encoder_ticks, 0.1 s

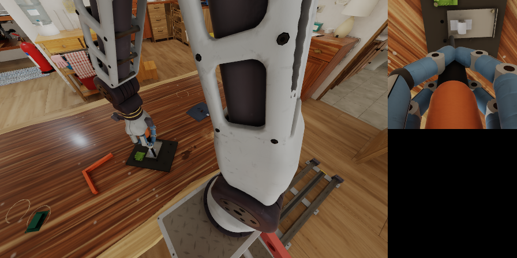R joints -22 14 134 -2 33 68, 640 133 916, 0 -3 -100, 72 -69 2, 0, tips 20 -3 146, 18 9 146, -18 6 146, -18 -6 146. Torso joints 381. Base. Head -34 50. Camera 287 147 1348, 53 -36 -77, -56 -83 0
1801,2206,3570,2022,2425,2821,0,20,-3,146,18,9,146,-18,6,146,-18,-6,146,381,0,0,2048,1660,2617

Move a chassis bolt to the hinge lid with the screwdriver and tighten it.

1804,2206,3567,2031,2431,2811,0,18,8,140,18,-8,138,-18,-10,137,-18,10,138,381,0,0,2048,1661,2617
